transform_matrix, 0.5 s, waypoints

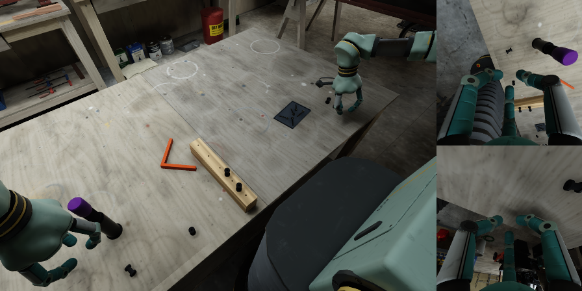R 367 -514 72, -28 -9 -95, 1 -100 9, 28, tips 0 -22 147, 19 11 147, -19 11 147. L 388 407 259, 0 0 -100, 96 28 0, 27, tips 0 22 146, 19 -10 146, -19 -10 146. Base. Camera 151 245 661, 51 -35 -78, -61 -79 -5
right matrix: 0.959 0.008 -0.284 0.367 -0.018 -0.996 -0.089 -0.514 -0.283 0.090 -0.955 0.072; gripper: 0.028; thumb: 0.000 -0.022 0.147; index: 0.019 0.011 0.147; middle: -0.019 0.011 0.147
left matrix: -0.278 0.961 -0.004 0.388 0.961 0.278 -0.001 0.407 0.000 -0.004 -1.000 0.259; gripper: 0.027; thumb: 0.000 0.022 0.146; index: 0.019 -0.010 0.146; middle: -0.019 -0.010 0.146
base: 0.000 0.000 0.000

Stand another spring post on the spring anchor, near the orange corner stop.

right matrix: 0.954 0.027 -0.299 0.365 -0.028 -0.984 -0.176 -0.538 -0.299 0.177 -0.938 0.048; index: 0.019 0.010 0.147
left matrix: -0.278 0.961 -0.004 0.388 0.961 0.278 -0.002 0.407 -0.001 -0.005 -1.000 0.259; gripper: 0.028; index: 0.019 -0.011 0.146; middle: -0.019 -0.011 0.146
